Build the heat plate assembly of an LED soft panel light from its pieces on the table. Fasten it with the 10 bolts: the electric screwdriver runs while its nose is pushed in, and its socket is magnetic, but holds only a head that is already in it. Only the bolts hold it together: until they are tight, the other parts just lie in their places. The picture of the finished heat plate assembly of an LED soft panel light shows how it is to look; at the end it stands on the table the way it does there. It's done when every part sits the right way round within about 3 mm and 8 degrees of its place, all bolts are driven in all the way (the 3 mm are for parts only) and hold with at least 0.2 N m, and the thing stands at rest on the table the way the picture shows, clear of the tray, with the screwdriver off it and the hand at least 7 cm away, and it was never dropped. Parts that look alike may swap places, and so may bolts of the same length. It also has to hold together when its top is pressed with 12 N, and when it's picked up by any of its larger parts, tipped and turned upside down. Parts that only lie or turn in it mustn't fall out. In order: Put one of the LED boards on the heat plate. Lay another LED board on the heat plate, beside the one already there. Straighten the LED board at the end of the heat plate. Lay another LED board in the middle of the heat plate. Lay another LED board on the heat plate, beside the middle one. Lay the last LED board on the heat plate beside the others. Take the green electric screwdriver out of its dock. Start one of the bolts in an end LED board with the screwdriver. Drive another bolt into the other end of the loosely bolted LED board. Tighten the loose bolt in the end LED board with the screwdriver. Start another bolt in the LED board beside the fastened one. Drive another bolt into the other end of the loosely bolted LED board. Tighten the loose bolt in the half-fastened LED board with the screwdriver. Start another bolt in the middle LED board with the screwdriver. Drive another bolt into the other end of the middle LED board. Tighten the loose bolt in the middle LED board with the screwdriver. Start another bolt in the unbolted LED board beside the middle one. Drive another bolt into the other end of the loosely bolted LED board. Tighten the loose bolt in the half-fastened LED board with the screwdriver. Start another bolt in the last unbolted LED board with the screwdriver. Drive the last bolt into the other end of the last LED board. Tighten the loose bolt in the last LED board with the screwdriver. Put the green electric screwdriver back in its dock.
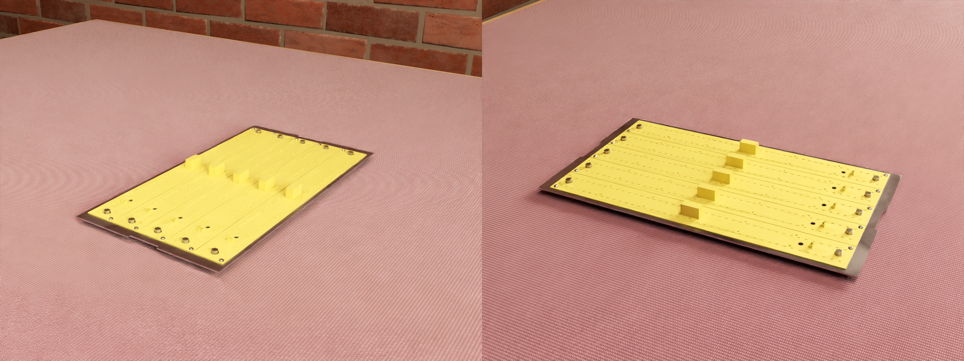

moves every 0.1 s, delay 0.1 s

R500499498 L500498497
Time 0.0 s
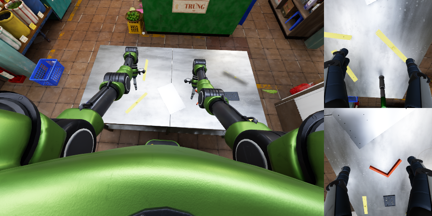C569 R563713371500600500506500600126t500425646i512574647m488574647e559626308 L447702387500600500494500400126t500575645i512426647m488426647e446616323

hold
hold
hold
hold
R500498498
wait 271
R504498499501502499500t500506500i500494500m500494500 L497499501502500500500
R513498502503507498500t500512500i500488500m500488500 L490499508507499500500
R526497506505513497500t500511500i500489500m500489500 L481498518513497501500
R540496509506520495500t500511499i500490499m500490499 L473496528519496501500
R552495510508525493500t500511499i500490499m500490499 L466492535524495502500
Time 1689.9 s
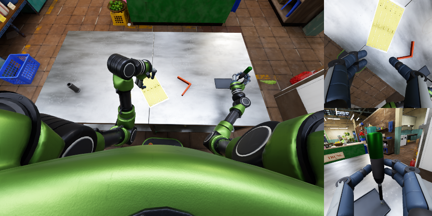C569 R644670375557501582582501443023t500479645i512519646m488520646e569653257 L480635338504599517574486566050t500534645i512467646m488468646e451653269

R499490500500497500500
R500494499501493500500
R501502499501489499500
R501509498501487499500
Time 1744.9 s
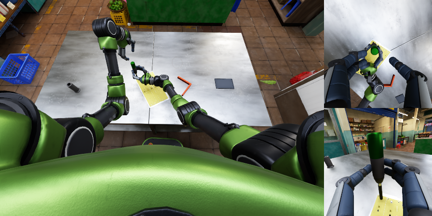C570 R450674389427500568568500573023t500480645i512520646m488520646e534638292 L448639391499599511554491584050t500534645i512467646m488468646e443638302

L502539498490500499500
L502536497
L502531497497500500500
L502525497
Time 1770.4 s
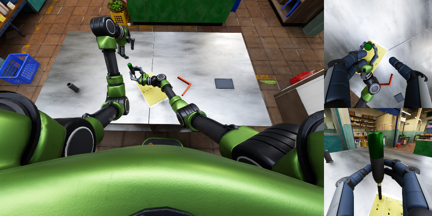C570 R446674387426504567567492574023t500479645i512519646m488519646e533639289 L449634391499598517554486583050t500534645i512467646m488467646e443638302

hold
hold
hold
hold
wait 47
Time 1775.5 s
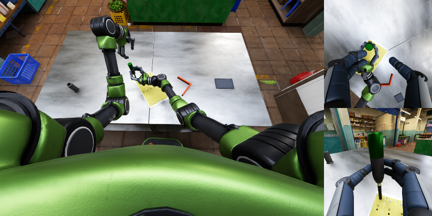C570 R446674388426504567567494574023t500479645i512519646m488519646e533639290 L449634391499598517554486583050t500534645i512467646m488467646e443638302

hold
hold
hold
hold
hold
hold
hold
hold
hold
hold
hold
hold
hold
hold
hold
hold
hold
Rt500522491
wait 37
Rm500485495
hold
hold
hold
hold
hold
hold
hold
hold
hold
Rm500484494
hold
hold
hold
hold
hold
hold
hold
hold
hold
hold
hold
hold
hold
hold
hold
hold
Ri500483494
hold
R502500499499500501500
R504500502496500503500
R506499506493500506500
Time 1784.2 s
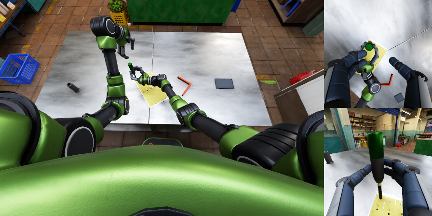C570 R446674388426504567567494574023t500479645i512520646m488519646e533639290 L449634391499598517554486583050t500534645i512467646m488467646e443638302

R508499508492500507500
R509498508492500507500
R509498508492500507500
R508497506494500506500
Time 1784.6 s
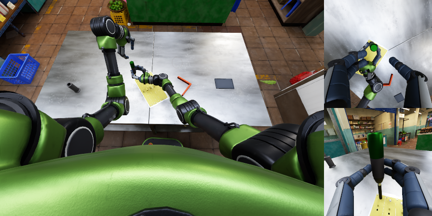C570 R448674390426504567567504574023t500479645i512520646m488519646e533636294 L449634391499598517554486583050t500534645i512467646m488467646e443638302

R506496503496500504500
R505495499
R504494498
R504495498
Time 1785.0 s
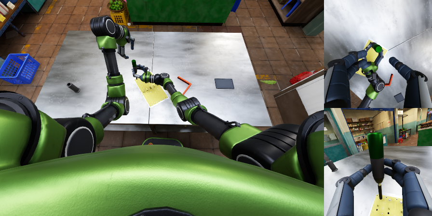C570 R450674392425505566566513574023t500479645i512520646m488519646e534635296 L449634391499598517554486583050t500534645i512467646m488467646e443638301

hold
R502498498
hold
hold
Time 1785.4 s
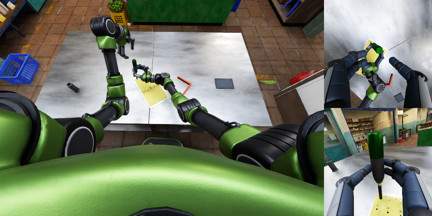C570 R451673392425505566566513574023t500479645i512520646m488519646e534636295 L449634391499598517554486583050t500534645i512467646m488467646e443638302

hold
hold
hold
hold
hold
hold
hold
hold
hold
hold
hold
hold
hold
hold
hold
hold
hold
hold
hold
hold
hold
hold
hold
hold
Ri500482493
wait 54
R502498499
R504497499
R506496500
